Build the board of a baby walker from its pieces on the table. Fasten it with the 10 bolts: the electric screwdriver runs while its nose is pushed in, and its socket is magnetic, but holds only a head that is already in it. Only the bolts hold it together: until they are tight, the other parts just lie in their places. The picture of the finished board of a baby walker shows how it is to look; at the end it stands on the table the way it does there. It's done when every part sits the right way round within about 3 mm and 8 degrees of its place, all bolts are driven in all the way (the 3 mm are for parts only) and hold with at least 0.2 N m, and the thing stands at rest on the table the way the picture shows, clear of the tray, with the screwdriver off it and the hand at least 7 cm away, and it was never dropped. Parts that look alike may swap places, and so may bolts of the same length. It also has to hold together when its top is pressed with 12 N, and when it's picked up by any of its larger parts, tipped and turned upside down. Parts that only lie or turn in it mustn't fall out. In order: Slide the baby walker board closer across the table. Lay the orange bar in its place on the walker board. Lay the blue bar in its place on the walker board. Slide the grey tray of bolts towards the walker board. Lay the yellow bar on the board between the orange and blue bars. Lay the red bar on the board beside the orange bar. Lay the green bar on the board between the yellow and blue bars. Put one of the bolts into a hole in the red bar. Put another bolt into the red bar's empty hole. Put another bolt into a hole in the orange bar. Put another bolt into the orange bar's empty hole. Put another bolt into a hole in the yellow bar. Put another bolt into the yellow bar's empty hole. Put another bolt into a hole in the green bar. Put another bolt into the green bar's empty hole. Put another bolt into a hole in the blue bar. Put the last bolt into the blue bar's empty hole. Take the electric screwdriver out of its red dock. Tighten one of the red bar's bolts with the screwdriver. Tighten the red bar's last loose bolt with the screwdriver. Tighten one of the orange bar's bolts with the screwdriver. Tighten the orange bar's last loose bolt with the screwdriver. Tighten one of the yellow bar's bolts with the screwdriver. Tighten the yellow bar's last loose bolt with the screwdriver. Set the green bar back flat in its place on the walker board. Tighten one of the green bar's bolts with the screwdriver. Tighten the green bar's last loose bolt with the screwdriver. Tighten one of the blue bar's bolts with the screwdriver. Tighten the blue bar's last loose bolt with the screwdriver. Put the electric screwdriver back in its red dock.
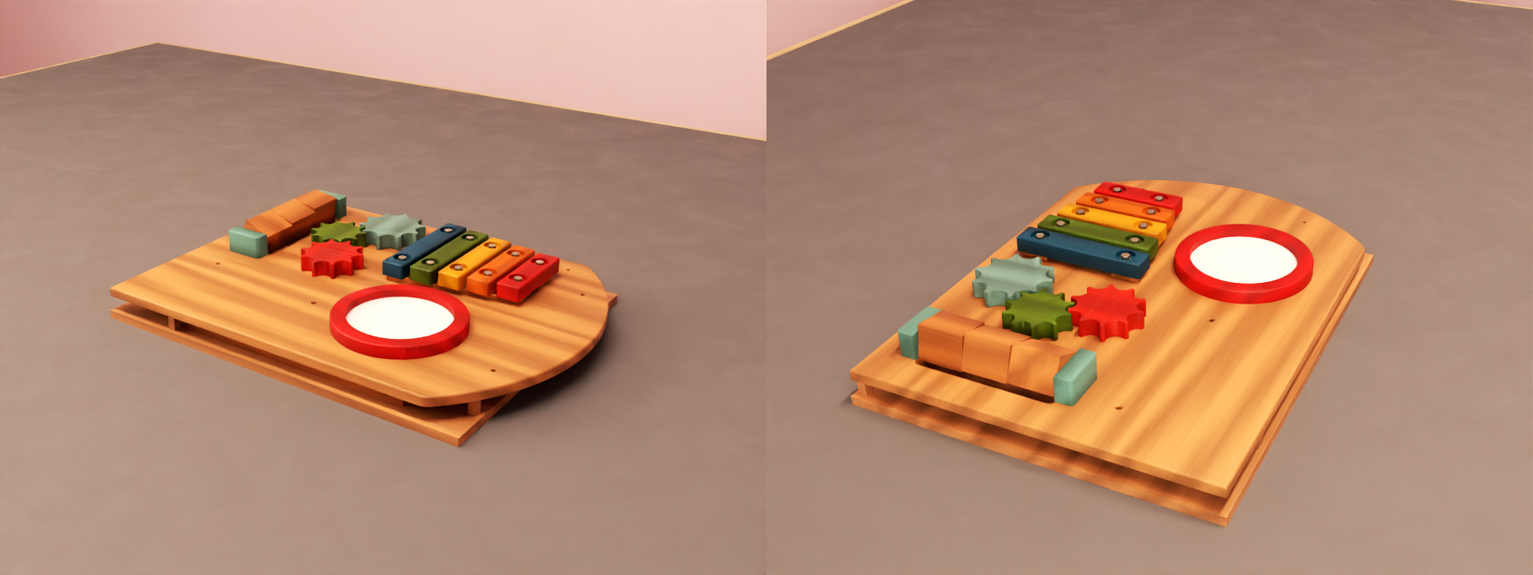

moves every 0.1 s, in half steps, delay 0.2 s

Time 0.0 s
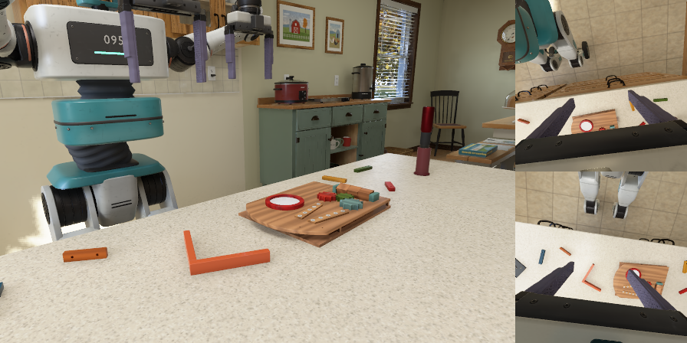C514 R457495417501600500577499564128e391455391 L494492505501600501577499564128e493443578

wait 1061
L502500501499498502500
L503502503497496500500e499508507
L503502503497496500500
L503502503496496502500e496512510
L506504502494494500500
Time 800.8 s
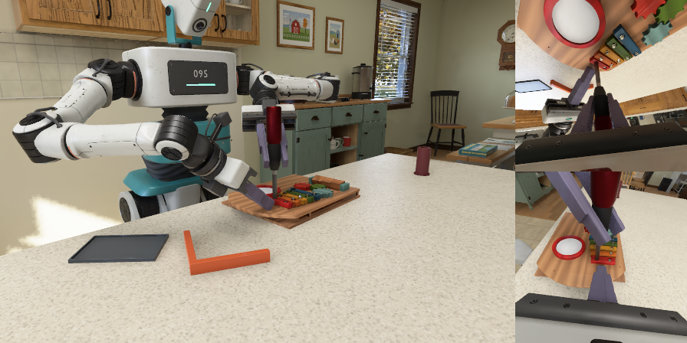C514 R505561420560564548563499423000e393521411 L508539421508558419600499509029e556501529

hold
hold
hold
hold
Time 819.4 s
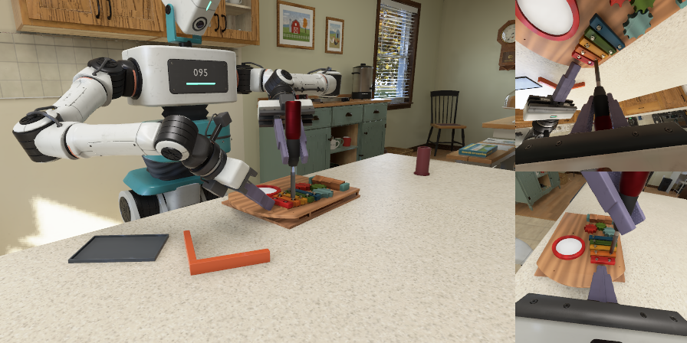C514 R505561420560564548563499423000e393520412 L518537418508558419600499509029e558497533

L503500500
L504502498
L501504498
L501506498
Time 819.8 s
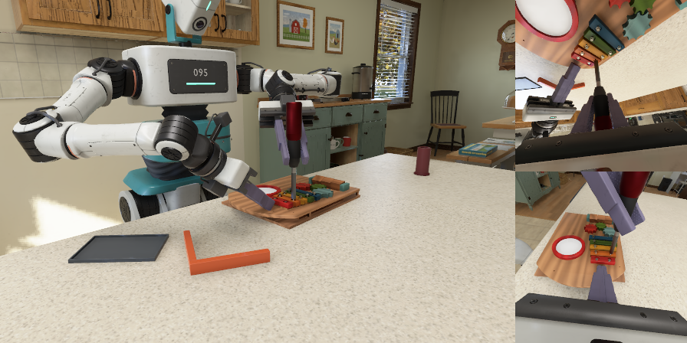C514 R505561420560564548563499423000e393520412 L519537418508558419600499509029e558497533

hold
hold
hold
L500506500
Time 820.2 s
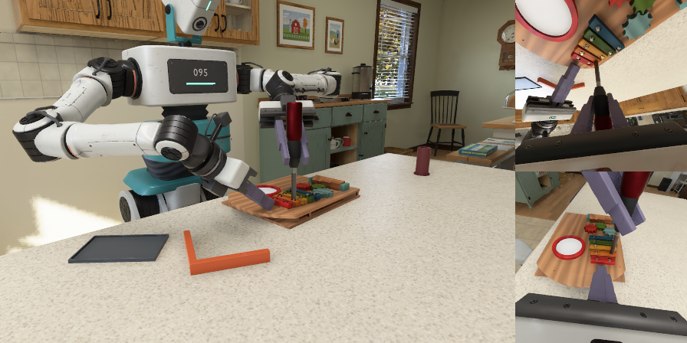C514 R505561420560564548563499423000e393520412 L519537418508558419600499509029e558497533

L502508501
hold
L501504498
L500502497
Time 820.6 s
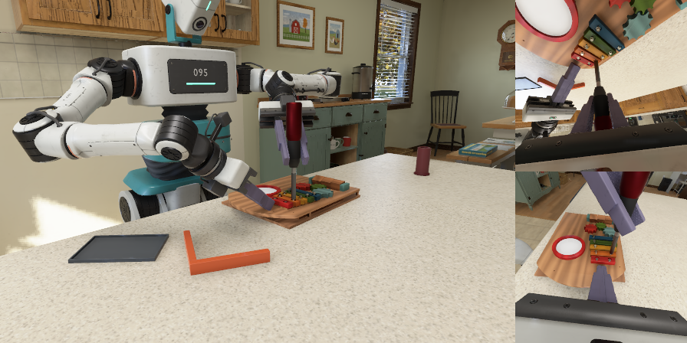C514 R505561420560564548563499423000e393520412 L519537418508558419600499509029e558497534

L501498498
L501494498
hold
L498494499
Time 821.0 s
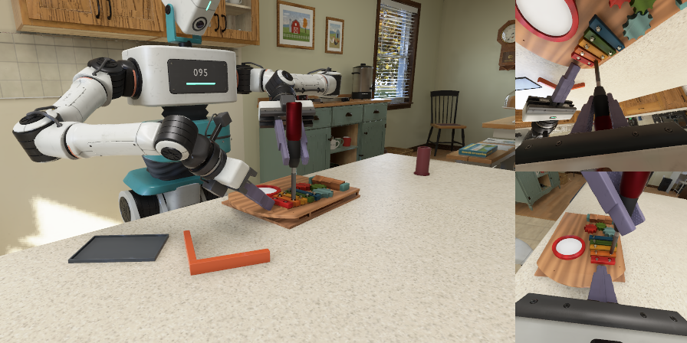C514 R505561420560564548563499423000e393520412 L519537418508559419600499509029e558497533

L497500500
L497504500
L497506500
L499506502
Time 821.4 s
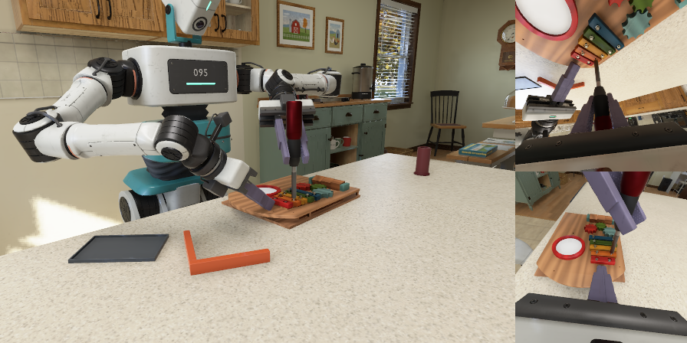C514 R505561420560564548563499423000e393520412 L519537418508558419600499509029e558497533

L499508502
L500510500
L500510500
hold
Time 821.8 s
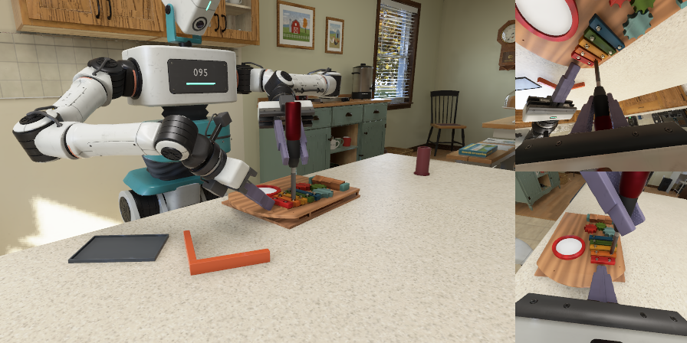C514 R505561420560564548563499423000e393520412 L518537418509558419600498509029e558497533

hold
hold
L500510500
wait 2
L500510500
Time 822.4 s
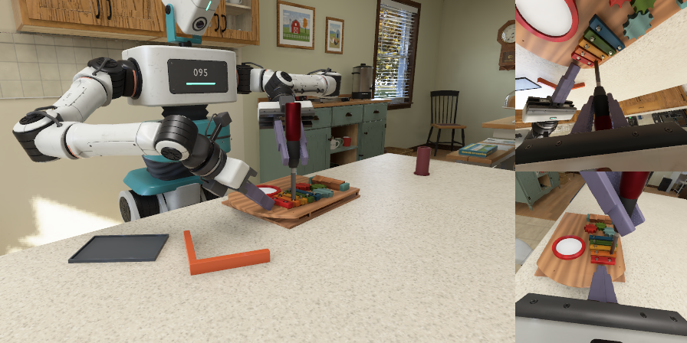C514 R505561420560564548563499423000e393520412 L518537418509558419600498509029e558497533

L502512501
hold
hold
hold
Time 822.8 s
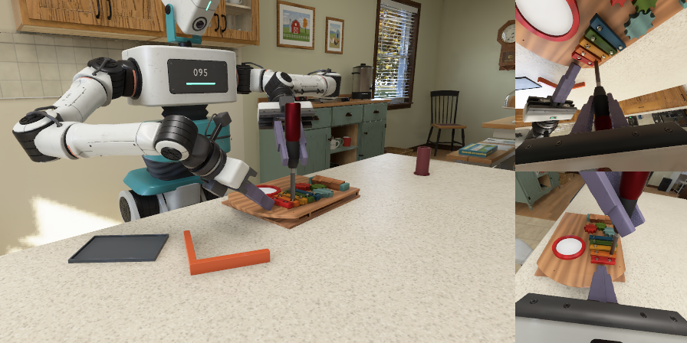C514 R504561420560564548563499423000e393520412 L518537418508557419600499509029e558498533

L504512501
hold
hold
hold
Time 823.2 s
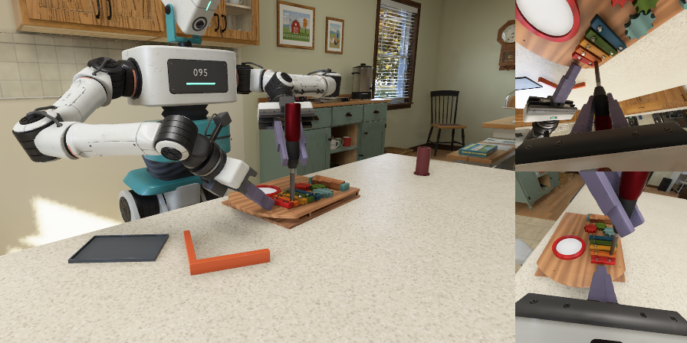C514 R504561420560564548563499423000e393520412 L518537418508558419600499509029e558498533

hold
hold
hold
hold
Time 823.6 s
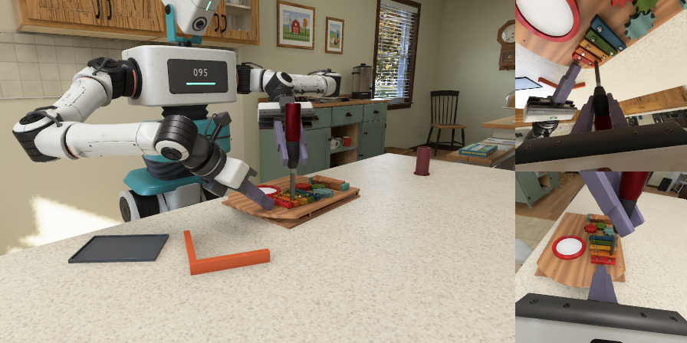C514 R504561420560564548563499423000e393520412 L518537418508558419600499509029e558498533

hold
L504510501
L503506500
L501500498
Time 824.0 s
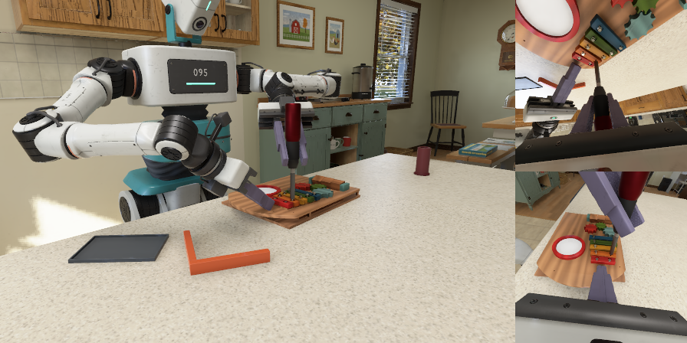C514 R504561420560564548563499423000e393520412 L518537418508558419600499509029e558498533

L500496497
L501496498
hold
L502494501
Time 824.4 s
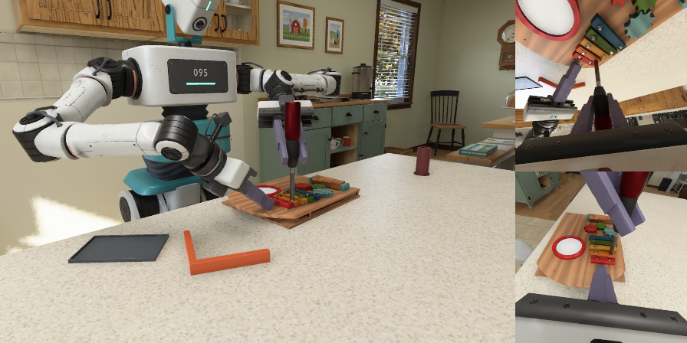C514 R505561420560564548563499423000e393520412 L518537418508559419600499509029e558497533

L503496503
L503500503
L502504501
L500506500
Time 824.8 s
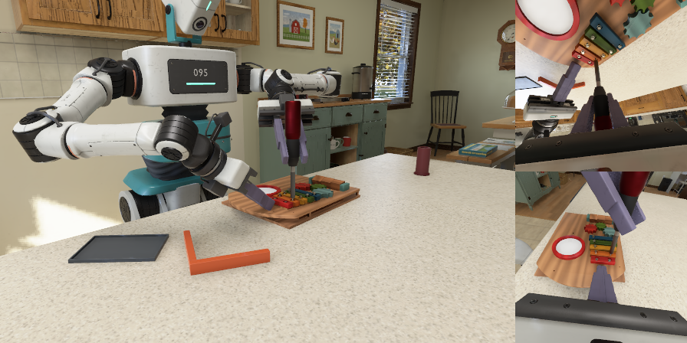C514 R505561420560564548563499423000e393520412 L519536418508558419600499509029e558497533

L500506500
L501506498
hold
L501508498
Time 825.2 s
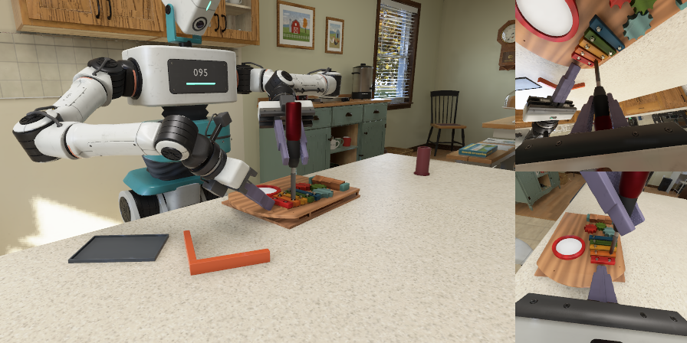C514 R505561420560564548563499423000e393520412 L518537418508558419600499509029e558497533

hold
L500508500
L503508500
L503510500
hold
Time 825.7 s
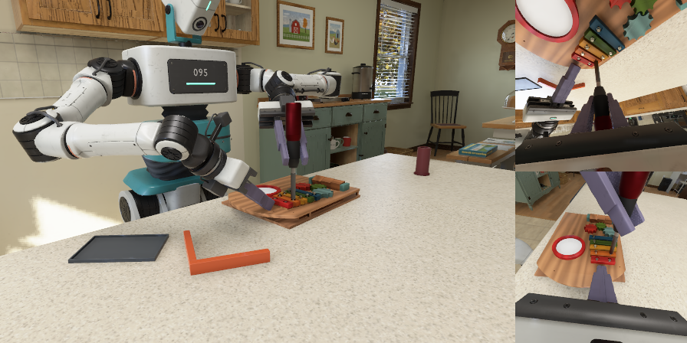C514 R505561420560564548563499423000e393520412 L518537418508558419600499509029e558497533

hold
L501510498
hold
hold
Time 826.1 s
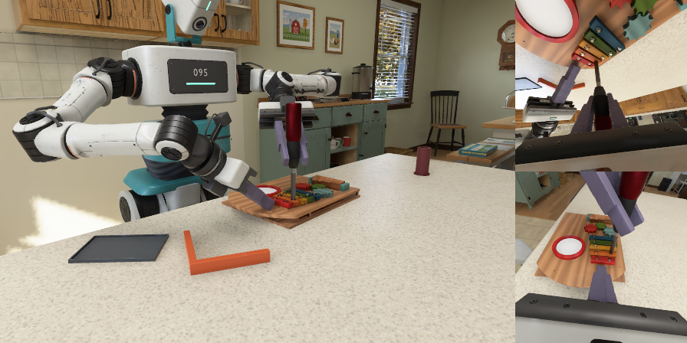C514 R505561420560564548563499423000e393520412 L519537418508558419600499509029e558497533

L501510498
hold
L501510498
hold
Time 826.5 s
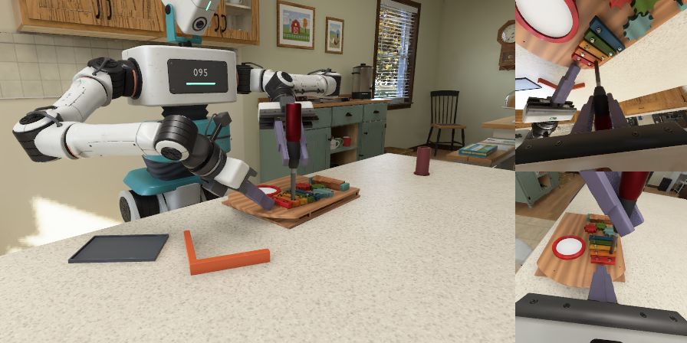C514 R505561420560564548563499423000e393520412 L518538418508558419600499509029e558497533

hold
hold
hold
hold
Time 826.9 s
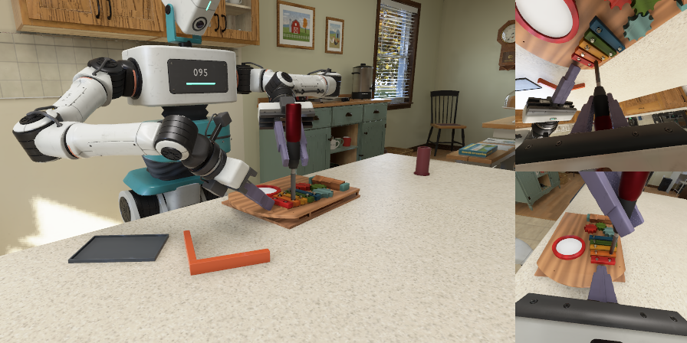C514 R505561420560564548563499423000e393520412 L518538418508558419600499509029e558498533

hold
hold
L500508497
hold
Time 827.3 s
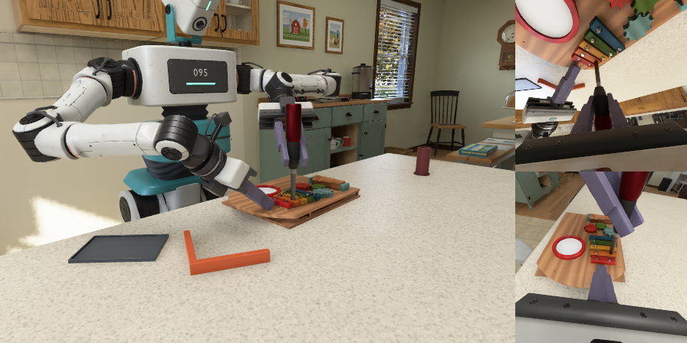C514 R505561420560564548563499423000e393520412 L518538418508558419600499509029e558498533

hold
hold
hold
hold
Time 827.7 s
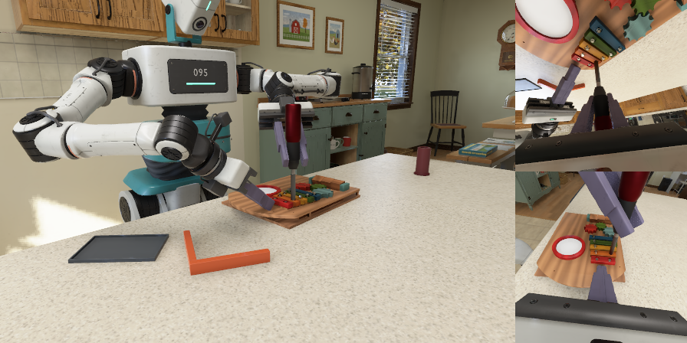C514 R505561420560564548563499423000e393520412 L518538418508559419600498509029e558497533

hold
hold
hold
hold
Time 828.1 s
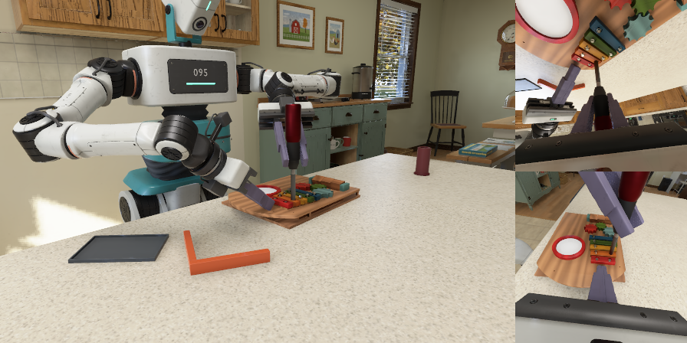C514 R505561420560564548563499423000e393520412 L518538418508559419600498509029e558497533

hold
hold
hold
hold
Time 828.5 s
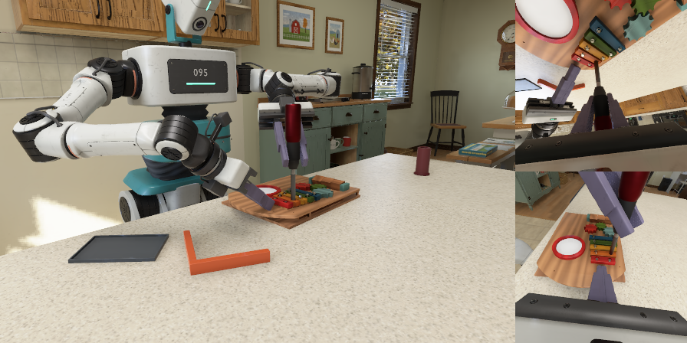C514 R505561420560564548563499423000e393520412 L518538418508559419600498509029e558497533

hold
hold
hold
hold
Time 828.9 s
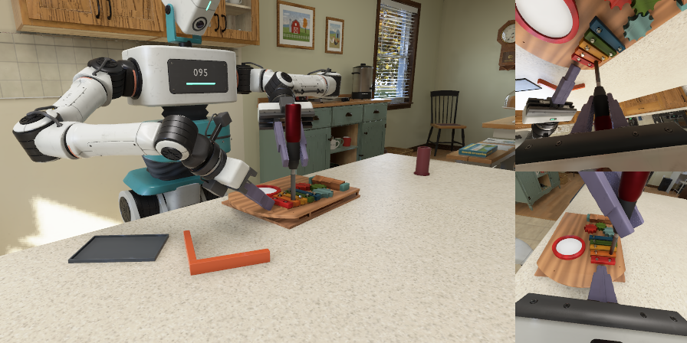C514 R505561420560564548563499423000e393520412 L518538418508559419600498509029e558497533

hold
hold
hold
hold
hold
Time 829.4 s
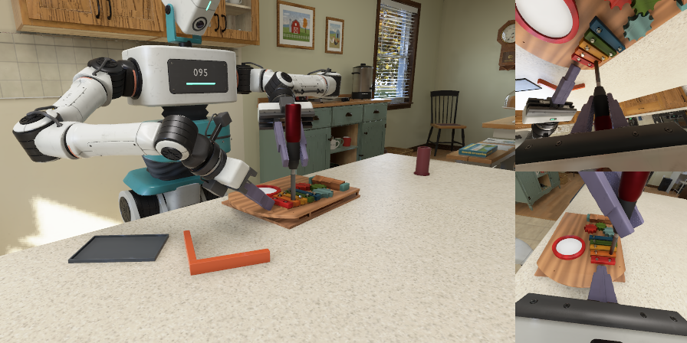C514 R505561420560564548563499423000e393520412 L518538418508559419600498509029e558497533

hold
hold
hold
hold
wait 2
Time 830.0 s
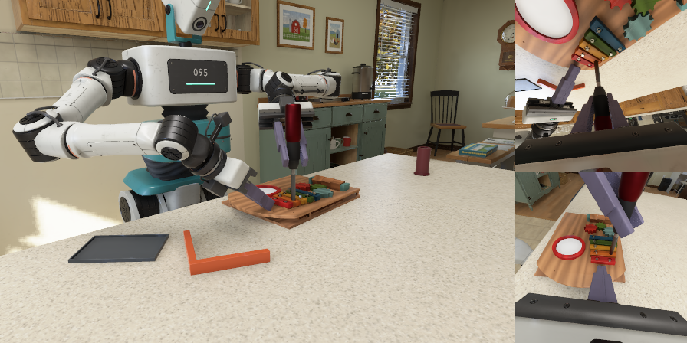C514 R505561420560564548563499423000e393520412 L518538418508559419600498509029e558497533

hold
hold
hold
hold
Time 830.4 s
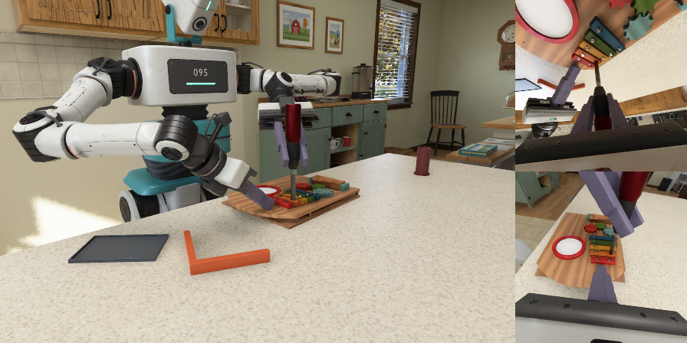C514 R505561420560564548563499423000e393520412 L518538418508559419600498509029e558497533

hold
hold
hold
hold
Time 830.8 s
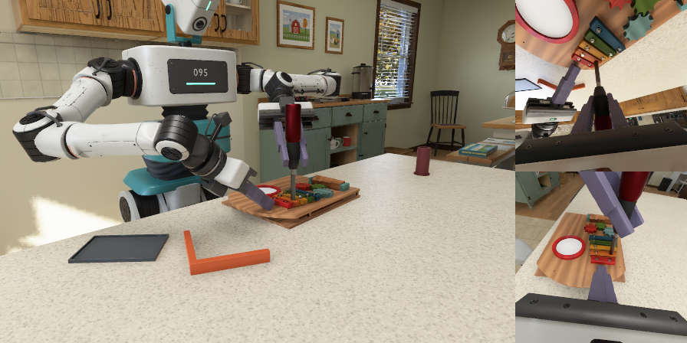C514 R505561420560564548563499423000e393520412 L518538418508559419600498509029e558497533

hold
hold
hold
hold
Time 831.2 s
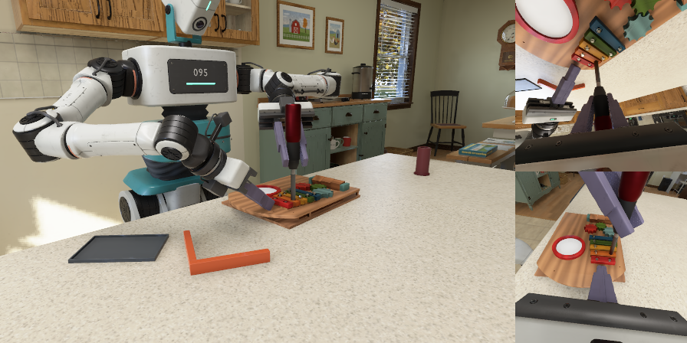C514 R505561420560564548563499423000e393520412 L518538418508559419600498509029e558497533

hold
hold
hold
hold
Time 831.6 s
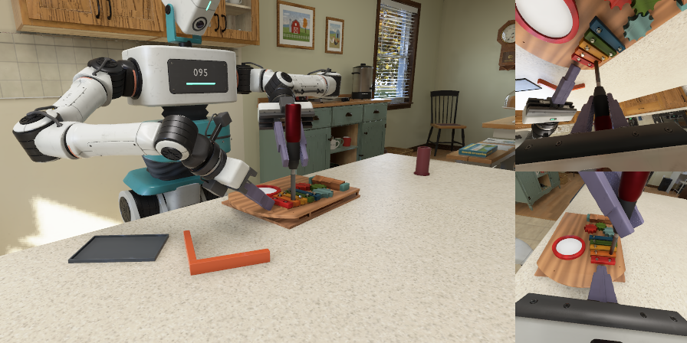C514 R505561420560564548563499423000e393520412 L518538418508559419600498509029e558497533

hold
hold
hold
hold
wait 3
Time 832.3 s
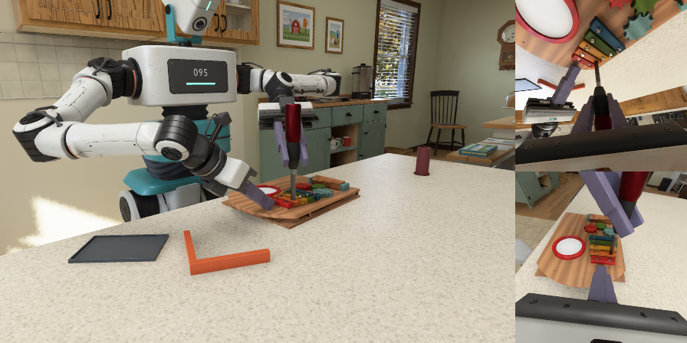C514 R505561420560564548563499423000e393520412 L518538418508559419600498509029e558497533

hold
hold
hold
hold
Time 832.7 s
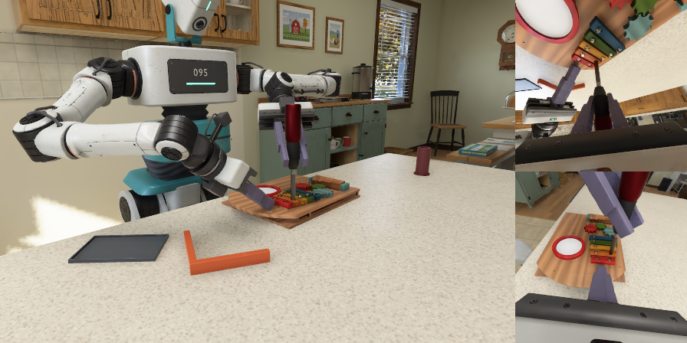C514 R505561420560564548563499423000e393520412 L518538418508559419600498509029e558498533

hold
hold
hold
hold
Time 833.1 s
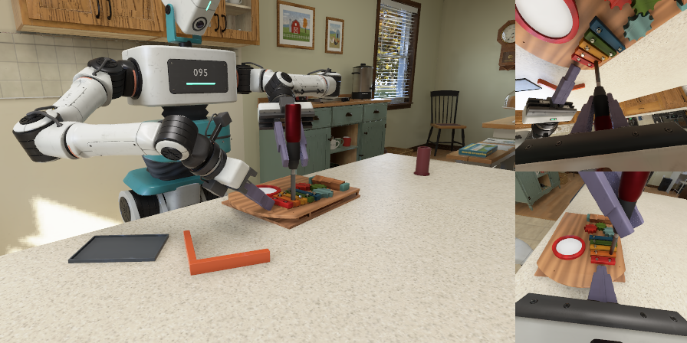C514 R505561420560564548563499423000e393520412 L518538418508559419600498509029e558497533

hold
hold
hold
hold
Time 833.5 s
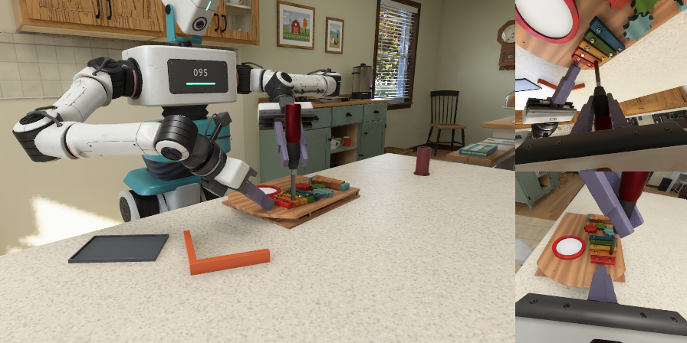C514 R505561420560564548563499423000e393520412 L518538418508559419600498509029e558497533

hold
hold
hold
hold
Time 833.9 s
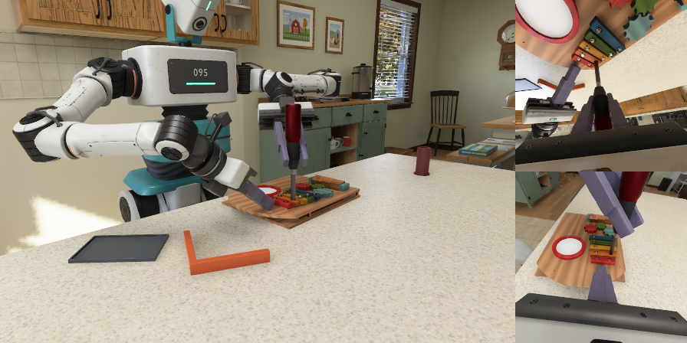C514 R505561420560564548563499423000e393520412 L518538418508559419600498509029e558497533

hold
hold
hold
hold
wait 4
